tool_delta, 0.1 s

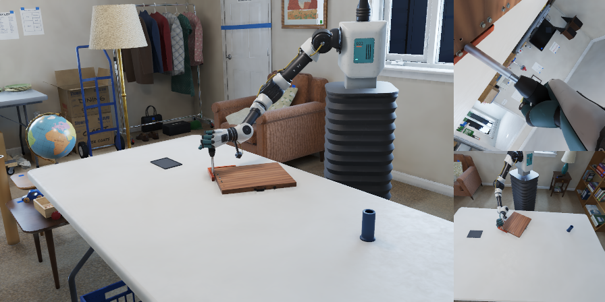R -152 534 1896, -99 3 14, -14 -3 -99, 0, tips 35 64 103, 20 38 68, 6 37 68, -10 34 62, -23 34 57. Base. Camera 692, -1 29 96, 100 4 0

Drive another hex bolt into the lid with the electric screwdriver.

R503499500500499500500t499501499i502509489m501508489r499509489l500509494 B500500500
